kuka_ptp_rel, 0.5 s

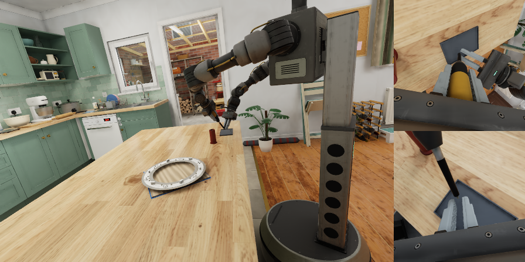R joints 68 26 -105 79 -30 4 -117, 559 -79 47, 11 58 -81, 97 -24 -4, 13. L joints 76 15 -93 70 -54 15 -35, 574 7 147, -9 -57 -82, 3 -82 57, 30. Torso joints 806. Base. Camera -186 1061 440, 65 -71 -28, -76 -63 -15

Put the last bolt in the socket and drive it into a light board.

R: PTP_REL {A1 -0.13, A2 -4.44, A3 6.76, A4 -2.70, A5 -20.10, A6 -9.62, A7 42.74}
L: PTP_REL {A1 0.47, A2 9.45, A3 1.14, A4 21.46, A5 -4.60, A6 -10.82, A7 9.43}
L: GRIP(1.3)
